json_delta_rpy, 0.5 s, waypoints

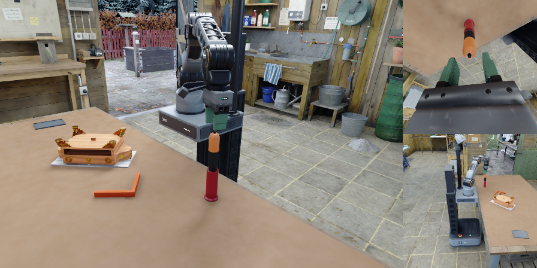R 353 460 273, 0 -1 -100, -36 -93 1, 48. Base. Camera 905 980 549, -64 -67 -39, -73 68 3

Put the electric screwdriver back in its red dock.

{"done": true}
